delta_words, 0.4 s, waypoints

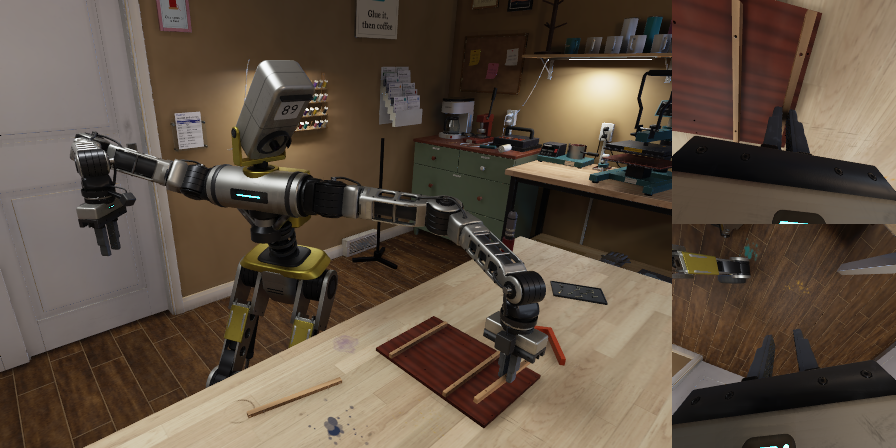R -547 422 925, 0 100 0, -11 0 -99, 27. L 367 615 712, 0 100 0, 61 0 -79, 7. Base. Camera 679, 0 36 93, 100 0 0

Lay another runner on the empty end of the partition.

R down 1 tipaway 0 L right 3 down 9 away 1 ccw 1 close 7 B500500500
